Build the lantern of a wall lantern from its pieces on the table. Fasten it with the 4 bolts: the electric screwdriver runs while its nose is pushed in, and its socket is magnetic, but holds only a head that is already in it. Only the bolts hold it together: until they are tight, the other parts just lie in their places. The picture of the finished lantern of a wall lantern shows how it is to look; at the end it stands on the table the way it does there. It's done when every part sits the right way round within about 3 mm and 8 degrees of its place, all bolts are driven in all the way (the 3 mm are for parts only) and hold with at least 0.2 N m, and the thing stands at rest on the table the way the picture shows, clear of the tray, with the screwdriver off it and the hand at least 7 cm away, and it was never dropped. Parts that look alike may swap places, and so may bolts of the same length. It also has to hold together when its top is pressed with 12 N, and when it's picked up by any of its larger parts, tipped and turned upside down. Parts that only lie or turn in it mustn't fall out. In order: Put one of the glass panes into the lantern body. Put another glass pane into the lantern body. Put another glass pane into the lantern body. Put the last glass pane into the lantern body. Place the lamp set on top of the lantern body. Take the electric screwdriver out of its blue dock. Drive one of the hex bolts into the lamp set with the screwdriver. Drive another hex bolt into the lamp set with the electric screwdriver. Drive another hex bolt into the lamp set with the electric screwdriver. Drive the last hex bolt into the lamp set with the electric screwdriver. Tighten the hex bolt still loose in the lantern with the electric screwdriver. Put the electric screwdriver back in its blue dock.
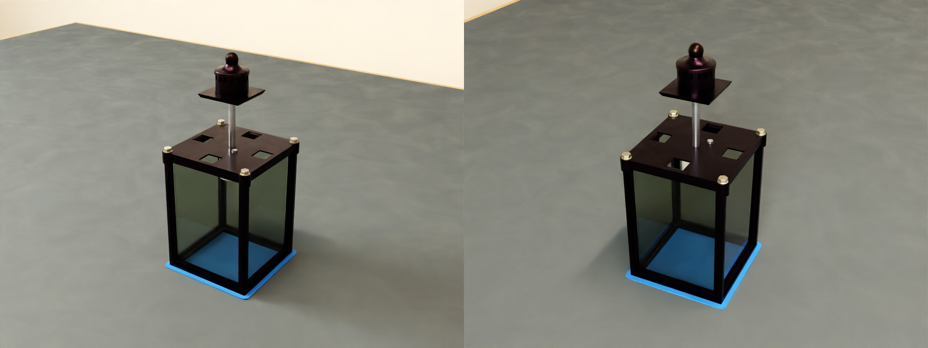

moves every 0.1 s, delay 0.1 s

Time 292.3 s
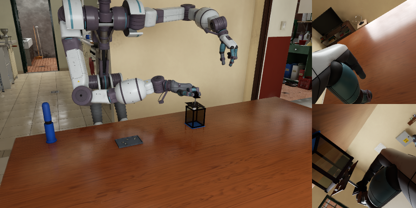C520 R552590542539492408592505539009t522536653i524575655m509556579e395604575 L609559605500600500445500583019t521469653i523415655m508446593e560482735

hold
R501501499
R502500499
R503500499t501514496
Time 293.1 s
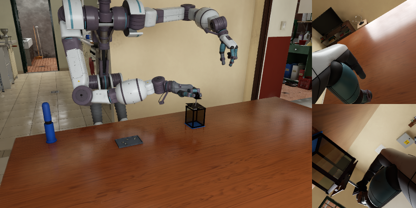C520 R554591541540492409592506539009t522536653i524575655m509556579e396603574 L609559605500600500445500583019t521469653i523415655m508446593e560482735

R498504501499500496500
R497502501498500496500e496503505
R497502501498500497500
R497502499499500498500
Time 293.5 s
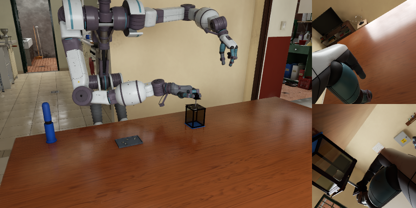C520 R553592542539489409592502539009t522536653i524575655m509556579e395605577 L609559606500600500445500583019t521469653i523415655m508446593e560482735

R498502500499500498500
R498501500499500498500
R498502501
R498502500
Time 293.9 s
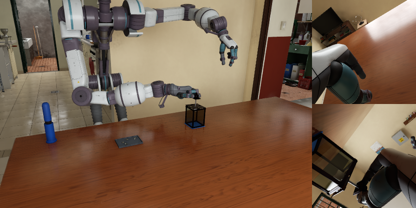C520 R552592542539486409592500540009t521537653i524575655m509556579e394605578 L609559606500600500445500583019t521469653i523415655m508446593e560482735

hold
R499503499
hold
R499503500t503512497
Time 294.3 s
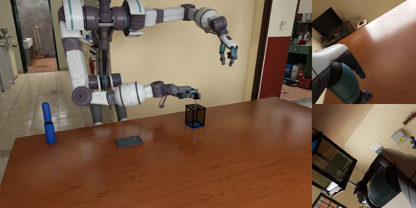C520 R552592542539486409592500540008t521537653i524576655m509556579e393606578 L609559606500600500445500583019t521469653i523415655m508446593e560482735

hold
hold
hold
hold
hold
hold
hold
hold
hold
hold
Rt504512497
hold
hold
hold
hold
hold
hold
hold
hold
hold
hold
hold
hold
hold
hold
hold
hold
hold
Rt504512497
hold
hold
hold
hold
hold
hold
hold
hold
hold
Rt505512497
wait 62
R499501499
R499500499
R499498499
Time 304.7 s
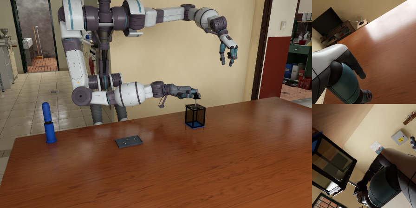C520 R552592542539486409592500540008t522537653i524576655m509556579e393606579 L609559606500600500445500583019t521469653i523415655m508446593e560482735

R500497499502500501500
R501496499503500502500
R502496499505501502500t503512497
R503496499505501503500
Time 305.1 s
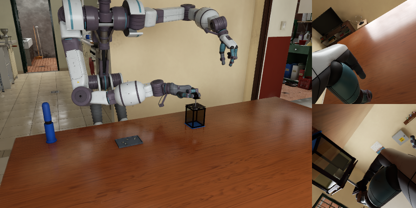C520 R552591542539489409592500540009t524537653i524575655m509556579e393605577 L609559605500600500445500583019t521469653i523415655m508446593e560482735

R503496499505500503500t501512497
R502497498504500503500
R501499499
Rt500512497
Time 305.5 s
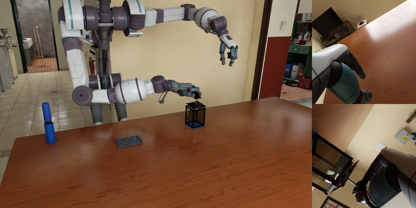C520 R553590541539496408592501539009t525536653i524575655m509556579e395604575 L609559605500600500445500583019t521469653i523415655m508446593e560482735

hold
R500500500
hold
hold
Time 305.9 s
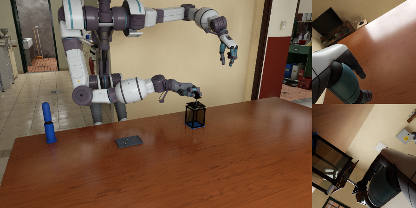C520 R553590541539497408592502539009t524537653i524575655m509556579e396603574 L609559605500600500445500583019t521469653i523415655m508446593e560482735

Rt500512497
hold
hold
hold
hold
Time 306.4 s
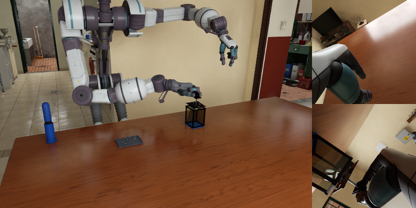C520 R553590541539497408592502539009t524537653i524575655m509556579e396603574 L609559605500600500445500583019t521469653i523415655m508446593e560482735

Ri502486496
Rt500512497
hold
hold
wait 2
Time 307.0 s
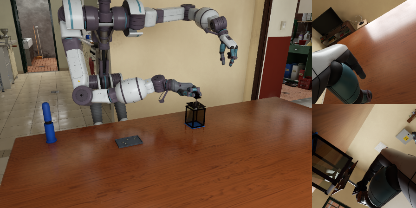C520 R553590541539497408592502539009t523536653i524575655m509556579e396603574 L609559605500600500445500583019t521469653i523415655m508446593e560482735

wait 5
Rt500512497
hold
hold
hold
hold
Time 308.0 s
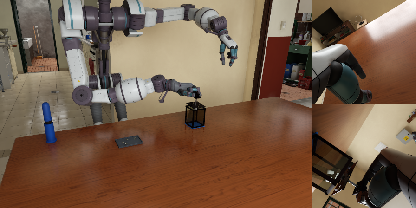C520 R553590541539497408592502539009t523536653i524575655m509556579e396603574 L609559605500600500445500583019t521469653i523415655m508446593e560482735

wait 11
Rt500512497
hold
hold
hold
hold
